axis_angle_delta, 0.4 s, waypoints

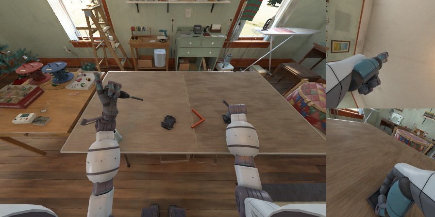R 670 -527 761, 17 10 -98, 35 -94 -3, 0, tips 24 47 131, 27 70 133, 8 54 86. L 496 181 1218, -30 -64 71, -91 -4 -42, 0, tips 87 -116 98, 31 -47 93, 7 -45 86. Base. Head 0 50. Camera 161 0 1492, 64 0 -77, 0 -100 0

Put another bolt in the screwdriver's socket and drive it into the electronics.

right position: 0.0 0.0 -0.2; rotation: 0.80 0.41 0.44 0.3; gripper: 0.1; thumb: 0.0 0.2 -0.1; index: 0.0 -0.2 0.0; middle: 0.0 0.0 -0.7
left position: 0.0 0.0 0.1; rotation: 0.48 -0.88 -0.01 0.3; thumb: -0.4 -0.2 0.0; index: 0.1 0.0 -0.5; middle: 0.0 -0.2 -0.4
base: 0.0 0.0 0.0
head: 0.1 0.1
